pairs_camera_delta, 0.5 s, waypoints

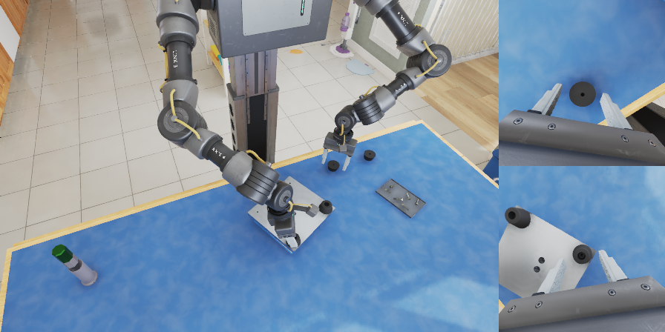R 128 198 901, 33 63 70, -4 75 -66, 62. L 332 -9 1192, -5 76 64, -89 -33 32, 73. Base. Camera 929, -2 -66 -75

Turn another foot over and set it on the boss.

R: position x=+0 y=+0 z=+0 rotation rx=+0.3 ry=+0.3 rz=-0.3 | L: position x=+0 y=+0 z=-1 grip=-38 | base forward=+0 left=+0 turn_left=+0.0
